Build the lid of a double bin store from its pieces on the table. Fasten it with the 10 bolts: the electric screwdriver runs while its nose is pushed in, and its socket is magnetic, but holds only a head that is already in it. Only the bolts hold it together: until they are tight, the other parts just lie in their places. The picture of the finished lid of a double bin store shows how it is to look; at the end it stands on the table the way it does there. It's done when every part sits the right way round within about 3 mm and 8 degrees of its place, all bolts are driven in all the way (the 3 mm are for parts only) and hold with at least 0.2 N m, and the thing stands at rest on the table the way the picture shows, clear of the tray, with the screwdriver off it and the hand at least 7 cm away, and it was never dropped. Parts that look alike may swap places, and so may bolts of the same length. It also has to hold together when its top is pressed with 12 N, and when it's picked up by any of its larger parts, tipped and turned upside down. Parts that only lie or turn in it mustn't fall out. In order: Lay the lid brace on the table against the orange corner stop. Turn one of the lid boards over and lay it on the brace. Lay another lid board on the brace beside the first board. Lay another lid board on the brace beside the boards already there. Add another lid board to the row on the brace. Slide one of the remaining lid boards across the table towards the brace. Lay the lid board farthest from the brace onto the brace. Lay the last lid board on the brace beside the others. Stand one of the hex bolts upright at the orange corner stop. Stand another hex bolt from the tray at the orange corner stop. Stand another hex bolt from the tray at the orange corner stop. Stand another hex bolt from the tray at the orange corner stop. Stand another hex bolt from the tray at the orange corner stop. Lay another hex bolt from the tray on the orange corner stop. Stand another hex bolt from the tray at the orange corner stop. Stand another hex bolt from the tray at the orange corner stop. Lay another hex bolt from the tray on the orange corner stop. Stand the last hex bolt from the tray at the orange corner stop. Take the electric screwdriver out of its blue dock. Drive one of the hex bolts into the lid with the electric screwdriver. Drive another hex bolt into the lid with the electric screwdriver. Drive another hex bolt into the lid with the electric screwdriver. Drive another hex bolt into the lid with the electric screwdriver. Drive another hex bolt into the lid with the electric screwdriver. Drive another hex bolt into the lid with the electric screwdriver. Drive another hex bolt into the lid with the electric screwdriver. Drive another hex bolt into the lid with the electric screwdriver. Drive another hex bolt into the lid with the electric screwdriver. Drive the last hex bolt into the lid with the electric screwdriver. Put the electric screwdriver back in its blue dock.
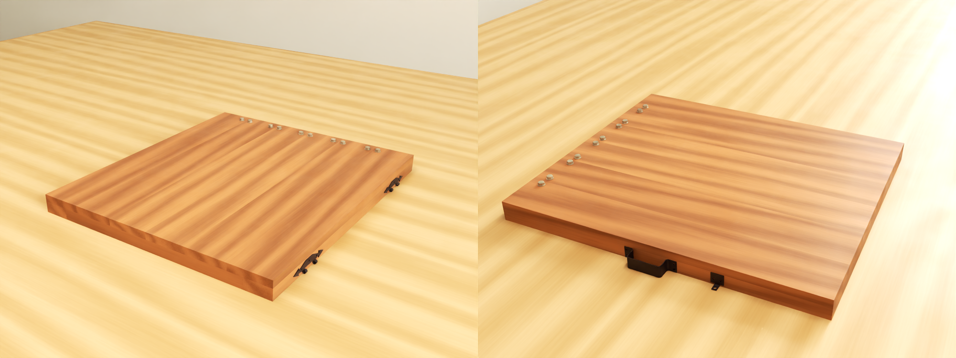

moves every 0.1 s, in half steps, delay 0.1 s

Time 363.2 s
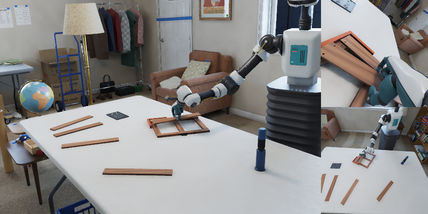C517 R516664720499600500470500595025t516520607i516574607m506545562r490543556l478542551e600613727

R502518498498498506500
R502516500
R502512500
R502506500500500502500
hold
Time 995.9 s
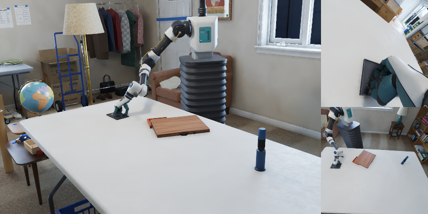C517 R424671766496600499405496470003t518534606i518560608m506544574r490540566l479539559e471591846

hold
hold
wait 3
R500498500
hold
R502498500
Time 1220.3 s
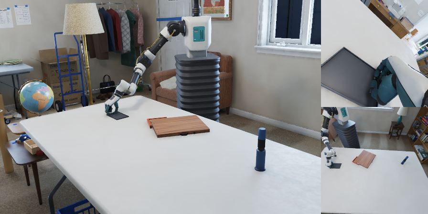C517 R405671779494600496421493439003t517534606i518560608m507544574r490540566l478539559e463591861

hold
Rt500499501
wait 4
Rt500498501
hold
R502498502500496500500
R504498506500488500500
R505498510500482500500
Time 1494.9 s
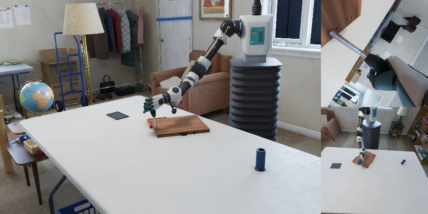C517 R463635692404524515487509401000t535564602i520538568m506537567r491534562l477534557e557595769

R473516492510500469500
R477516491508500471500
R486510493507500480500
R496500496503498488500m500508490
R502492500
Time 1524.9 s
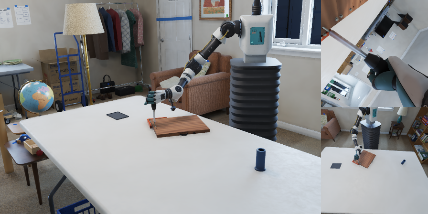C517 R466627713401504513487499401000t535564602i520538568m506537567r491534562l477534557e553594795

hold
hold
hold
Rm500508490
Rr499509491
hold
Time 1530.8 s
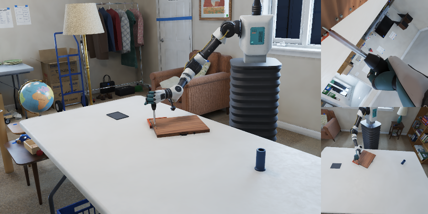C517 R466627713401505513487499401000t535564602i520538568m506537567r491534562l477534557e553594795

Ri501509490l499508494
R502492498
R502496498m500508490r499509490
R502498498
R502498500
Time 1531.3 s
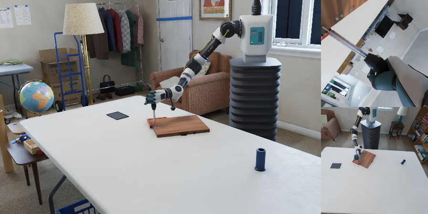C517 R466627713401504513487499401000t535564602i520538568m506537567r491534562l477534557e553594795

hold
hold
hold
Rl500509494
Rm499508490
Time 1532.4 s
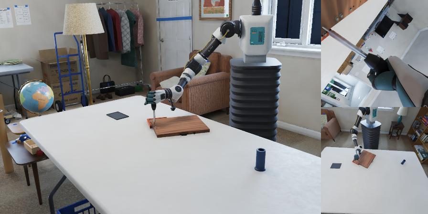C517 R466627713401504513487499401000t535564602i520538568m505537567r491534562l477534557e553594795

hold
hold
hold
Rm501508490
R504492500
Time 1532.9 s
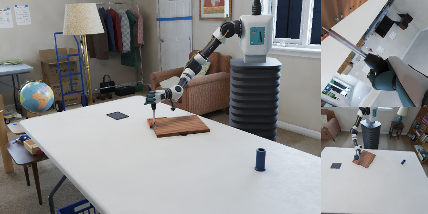C517 R466627713401504513487499401000t535564602i520538568m505537567r491534562l477534557e553594795

hold
hold
R502494498
R502496498
R502500500
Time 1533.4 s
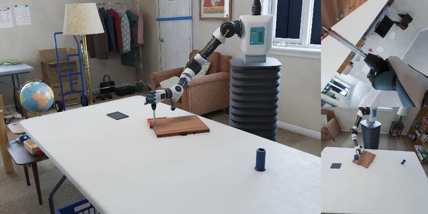C517 R466627713401504513487499401000t535564602i520538568m506537567r491534562l477534557e553594795

hold
hold
Ri501509489m500508489
R502500500l500509493
hold
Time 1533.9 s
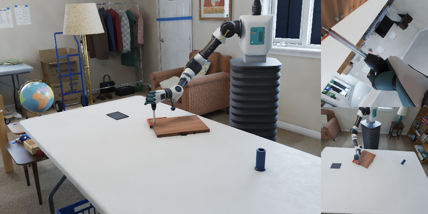C517 R466627713401504513487499401000t535564602i520538568m506537567r491534562l477534557e553594795

hold
hold
Rl500509494
hold
hold
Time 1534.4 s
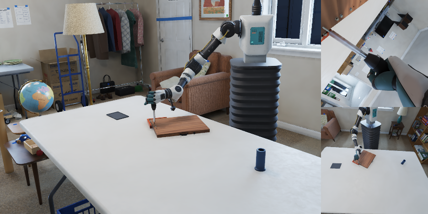C517 R466627713401505513487499401000t535564602i520538568m506537567r491534562l477534557e553594795

hold
Rm499508490
hold
R504498500r500509491
R504494500
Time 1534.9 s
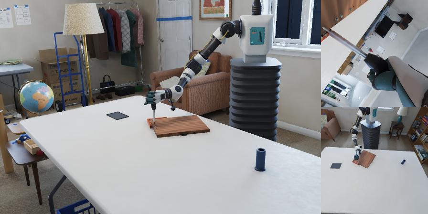C517 R466627713401505513487499401000t535564602i520538568m505537567r491534562l477534557e553594795

R504492500
R504490500m500508490
R502492500i501509490
R502494500
R504498500r499509490
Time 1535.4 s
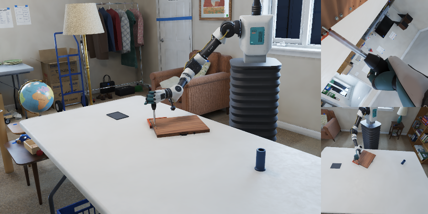C517 R466627713401504513487499401000t535564602i520538568m505537567r491534562l477534557e553593795

R504498500
R502498500m501508490
hold
hold
hold
hold
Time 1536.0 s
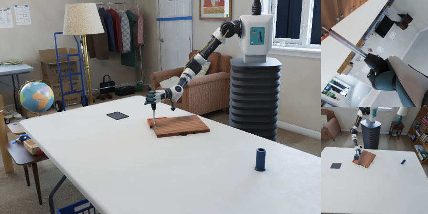C517 R466627713401504513487499401000t535564602i520538568m506537567r491534562l477534557e553594795

hold
hold
hold
hold
Rm500508489
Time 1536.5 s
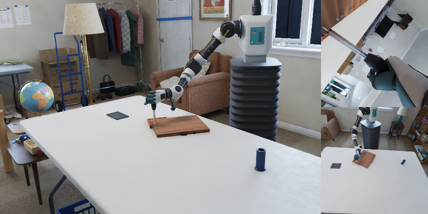C517 R466627713401504513487499401000t535564602i520538568m506537567r491534562l477534557e553594795

hold
Rl499509494
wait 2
R504496498
R502492498
R502490498
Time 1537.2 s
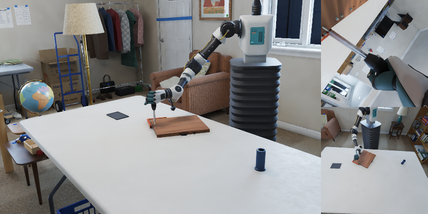C517 R466627713401504513487499401000t535564602i520538568m506537567r491534562l477534557e553594795

hold
R504494498
R504498498m499508489
Ri502509489l500509494
R502498500
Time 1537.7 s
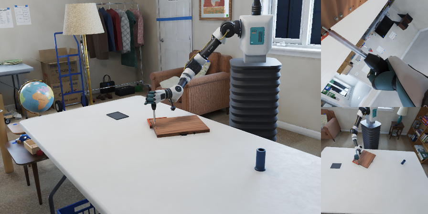C517 R466627713401504513487499401000t535564602i520538568m505537567r491534562l477534557e553594795

hold
hold
Rm500508489
hold
Rr499509489
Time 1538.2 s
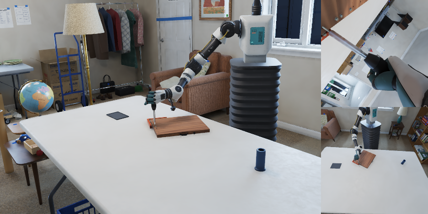C517 R466627713401504513487499401000t535564602i520538568m505537567r490534562l477534557e553594795

hold
hold
Rm501508490
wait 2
Ri501509490
R502498500
hold
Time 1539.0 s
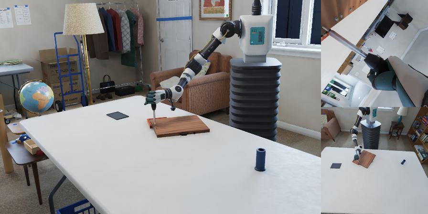C517 R466627713401504513487499401000t535564602i520538568m506537567r490534562l477534557e553594795

R502496500
R502494500
R502492500r500509490
Rm500508489
hold
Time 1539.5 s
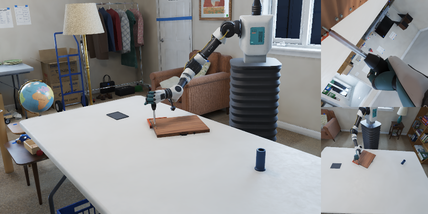C517 R466627713401504513487499401000t535564602i520538568m506537567r491534562l477534557e553594795

R504496500
R504498500
hold
R502498498
hold
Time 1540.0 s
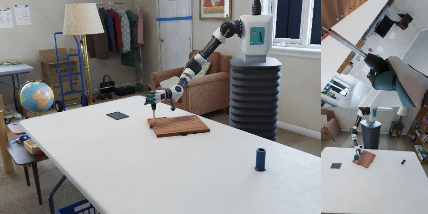C517 R466627713401504513487499401000t535564602i520538568m506537567r491534562l477534557e553594795

R502498500m499508490
hold
hold
hold
Rr499509490l500508494
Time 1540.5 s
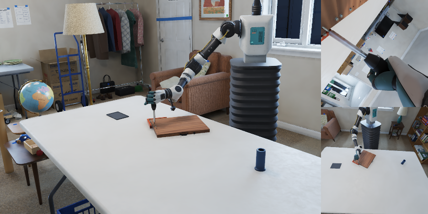C517 R466627713401505513487499401000t535564602i520538568m505537567r491534562l477534557e553594795

hold
Rm500508489
hold
hold
hold
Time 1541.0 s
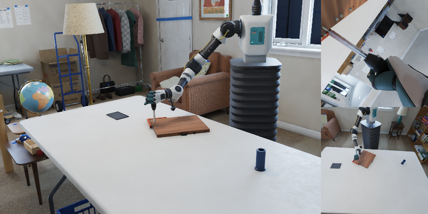C517 R466627713401505513487499401000t535564602i520538568m505537567r491534562l477534557e553594795

Rm501508490
hold
R504494500
R504490500
R502488500500500502500
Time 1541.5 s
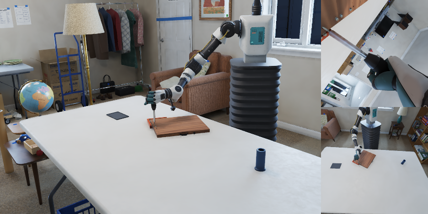C517 R466627713401505513487499401000t535564602i520538568m506537567r491534562l477534557e553594795

R502486498
R504488498498500502500
hold
hold
hold
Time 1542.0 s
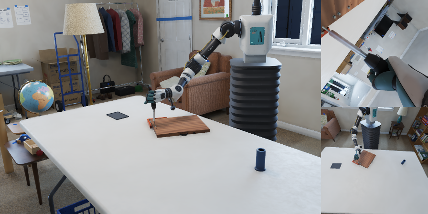C517 R466626713401503513487499401000t535564602i520538568m506537567r491534562l477534557e553593795

Rm500508489
hold
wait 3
Rm499508490
hold
Ri501509489
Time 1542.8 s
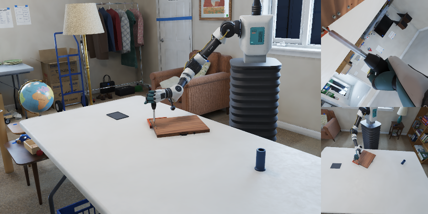C517 R466626713401503513487499401000t535564602i520538568m505537567r491534562l477534557e553593795

hold
hold
hold
Rm500508490
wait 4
Rm501508490
hold
hold
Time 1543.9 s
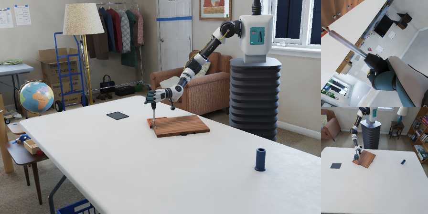C517 R466626713401503513487499401000t535564602i520538568m506537567r491534562l477534557e553593795

hold
Ri501509490
hold
hold
hold
Rm500508490
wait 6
Rm499508490
hold
hold
Rl500509494
hold
hold
Rm500508490
hold
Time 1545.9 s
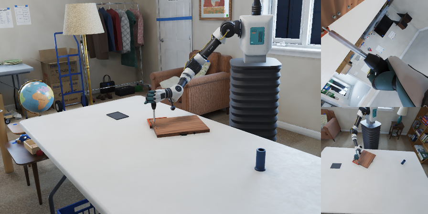C517 R466626713401503513487499401000t535564602i520538568m505537567r491534562l477534557e553593795

hold
hold
hold
Rm501508490r500509490
hold
hold
hold
Ri502509490l499509494
hold
Rr499509490
hold
Rm500508489
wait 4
Ri501509490
Rm499508490
hold
hold
hold
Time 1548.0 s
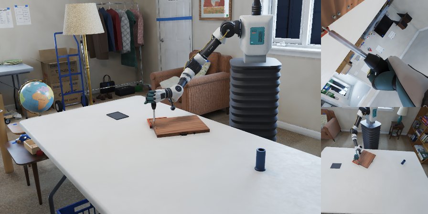C517 R466626713401503513487499401000t535564602i520538568m505537567r491534562l477534557e553593795

hold
hold
hold
Rm500508489l500509494
hold
hold
hold
Rm501508490
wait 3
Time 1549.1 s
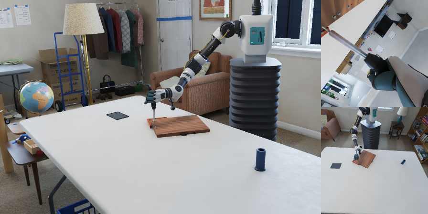C517 R466626713401503513487499401000t535564602i520538568m506537567r491534562l477534557e553593795

Ri501509489
hold
hold
hold
Rm500508489
hold
hold
hold
hold
Rm499508490
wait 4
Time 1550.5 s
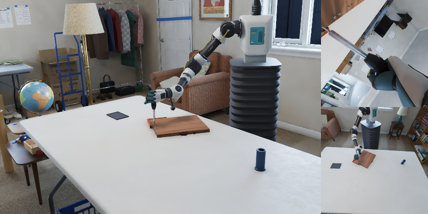C517 R466626713401503513487499401000t535564602i520538568m505537567r491534562l477534557e553593795

hold
Rm500508490
hold
Ri501509490
hold
Rm501508490
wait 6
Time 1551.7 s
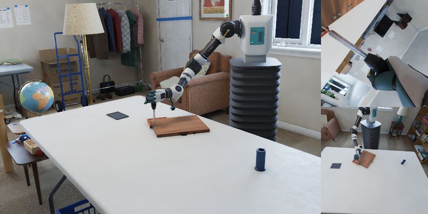C517 R466626713401503513487499401000t535564602i520538568m506537567r491534562l477534557e553593795

Rl500508493
Rm500508489
hold
hold
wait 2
Rl500509494
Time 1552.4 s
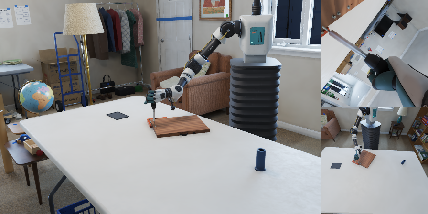C517 R466626713401503513487499401000t535564602i520538568m506537567r491534562l477534557e553593795

Rm499508490
hold
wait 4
Rm500508490
hold
Rl499509494
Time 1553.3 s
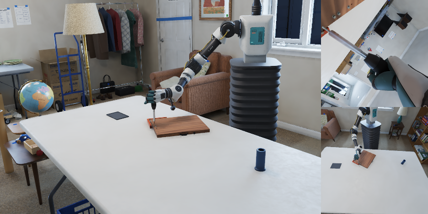C517 R466626713401503513487499401000t535564602i520538568m505537567r491534562l477534557e553593795

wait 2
Rm501508490
R502496502
R507494508
R511492513
R513492513i502509490l500509494
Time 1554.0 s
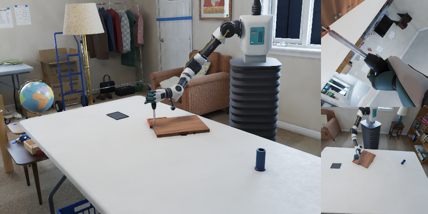C517 R467626714401503513487498401000t535564602i520538568m506537567r491534562l477534557e552593797

R509496509
R504496506
Rm500508490
hold
hold
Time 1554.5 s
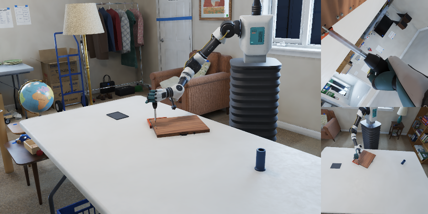C517 R468626716401503513487499401000t535564602i520538568m506537567r491534562l477534557e552593799

hold
hold
hold
Rm499508490
Ri501509489
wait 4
Rm500508490
hold
hold
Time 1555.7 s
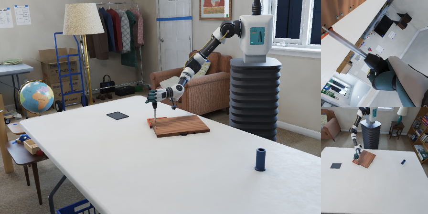C517 R468626716401503513487498401000t535564602i520538568m505537567r491534562l477534557e552593799

Ri501509490
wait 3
Rm501508490
hold
hold
R502496498
R502498496
R500498494
R498498494
R498496494m500508490
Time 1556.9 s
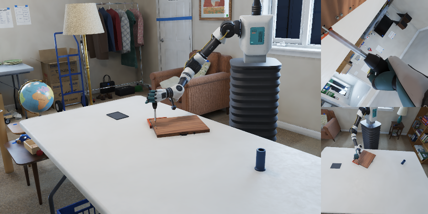C517 R467626715401503513487499401000t535564602i520538568m506537567r491534562l477534557e552593797

R500496494r499509490
R500496494
R500496496
R500498496
R502500496
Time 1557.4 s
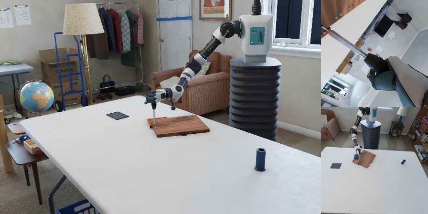C517 R467626714401503513487499401000t535564602i520538568m506537567r490534562l477534557e553593796

R502502498
R504500498m499508490
hold
R502498500
hold
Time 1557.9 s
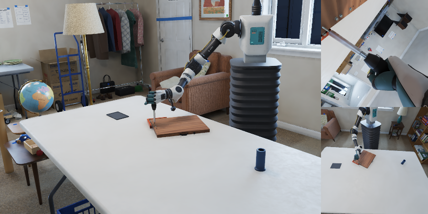C517 R467627713401503513487498401000t535564602i520538568m505537567r490534562l477534557e553594795

hold
hold
Rm500508490
hold
R504498500
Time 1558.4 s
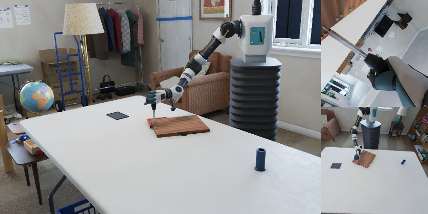C517 R466627713401504513487498401000t535564602i520538568m505537567r490534562l477534557e553594795

hold
Rm501508490
hold
hold
hold
